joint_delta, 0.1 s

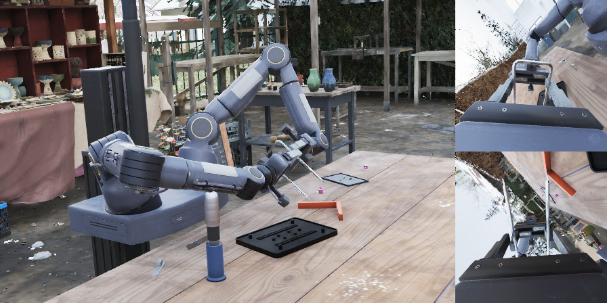R joints 29 74 55 105 36 27 1, 426 125 175, -6 100 -3, -64 -6 -77, 92. L joints 33 37 7 111 59 81 -21, 407 142 190, 9 -100 1, -64 -6 -77, 78. Torso joints 455. Base. Camera 1277 -1310 583, -58 79 -21, 81 58 -6

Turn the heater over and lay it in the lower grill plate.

R506497499502499504500500 L503499498498497505501490
